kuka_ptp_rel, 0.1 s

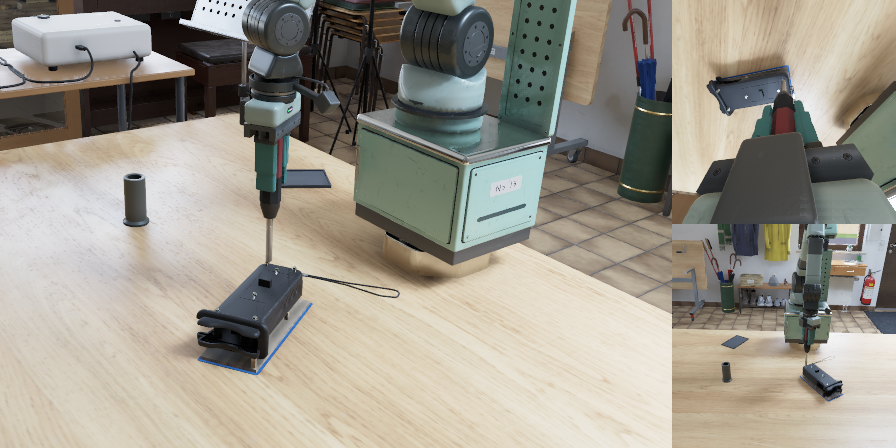R joints -8 23 -8 132 7 26 52, 348 -23 964, 0 0 -100, -85 -53 0, 30. Camera 1019 914 1405, -59 -70 -40, -78 63 6

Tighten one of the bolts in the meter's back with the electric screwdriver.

PTP_REL {A1 0.24, A2 0.03, A3 0.02, A4 0.09, A5 0.02, A6 -0.12, A7 -0.24}
GRIP(0.0)
